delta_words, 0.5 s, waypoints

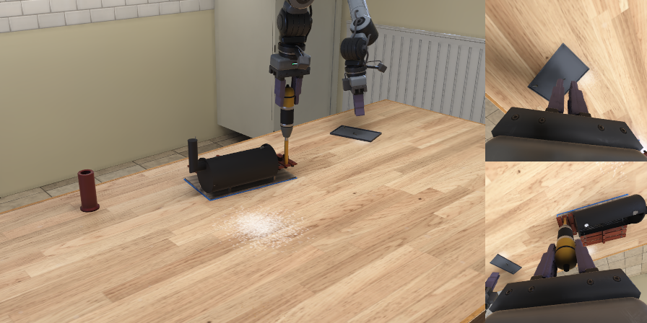R 114 418 1452, -5 99 11, -90 0 -43, 35. L 383 561 1805, 14 99 -6, -4 -6 -100, 13. Base. Camera 647, 0 38 93, 100 1 0

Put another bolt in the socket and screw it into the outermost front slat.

R left 1 down 2 away 1 tipaway 0 close 35 L down 2 near 1 tipnear 6 ccw 31 tipleft 2 close 4 B500500500
